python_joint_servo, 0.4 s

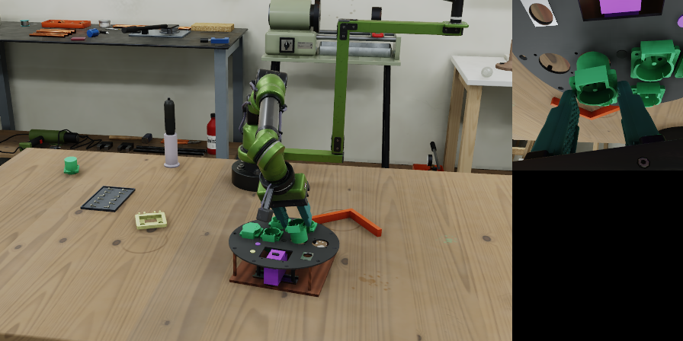R joints -13 59 -11 46 -19 128 144, 478 144 873, -47 24 -85, -15 -97 -20, 41. Camera 1726 242 1466, -92 -14 -36, -15 99 1
arm.servo_j([-0.225, 1.037, -0.184, 0.799, -0.336, 2.240, 2.517])
arm.gripper.move(0.041)

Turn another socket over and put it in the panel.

arm.servo_j([-0.260, 1.063, -0.211, 0.749, -0.410, 2.296, 2.535])
arm.gripper.move(0.031)
